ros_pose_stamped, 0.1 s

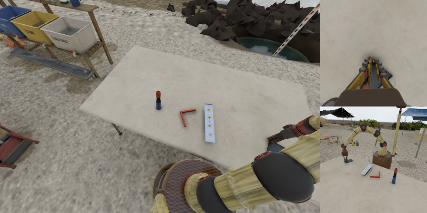R 411 -535 27, 0 1 -100, 30 -95 -1, 11. Base. Camera 44 195 864, 52 9 -85, 16 -99 0
pose: {position: {x: 0.4110, y: -0.5347, z: 0.0272}, orientation: {x: -0.988, y: -0.154, z: 0.001, w: 0.003}}
gripper: {position: 0.0106}
base: {forward: 0.0000, left: 0.0000, turn_left: 0.000}

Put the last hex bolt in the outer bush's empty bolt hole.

pose: {position: {x: 0.4117, y: -0.5346, z: 0.0333}, orientation: {x: -0.988, y: -0.154, z: 0.019, w: -0.001}}
gripper: {position: 0.0136}
